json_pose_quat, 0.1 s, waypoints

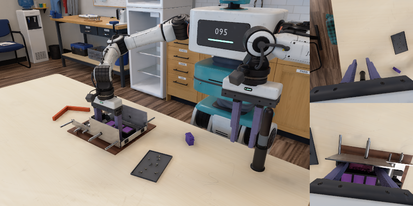R 460 -295 30, 0 0 -100, 10 -100 0, 99. L 415 234 206, 0 0 -100, 10 -100 0, 37. Base. Camera 990 442 577, -67 -61 -42, -67 74 -1
{"right": {"position": [0.460, -0.295, 0.030], "rotation": [0.000, 0.999, 0.048, 0.000], "gripper": 0.099}, "left": {"position": [0.415, 0.234, 0.206], "rotation": [0.000, -0.999, -0.049, -0.001], "gripper": 0.037}, "base": [0.000, 0.000, 0.000]}

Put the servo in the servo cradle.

{"right": {"position": [0.460, -0.295, 0.043], "rotation": [0.000, 0.999, 0.046, -0.001]}, "left": {"position": [0.415, 0.233, 0.206], "rotation": [0.001, -0.999, -0.043, 0.000]}}
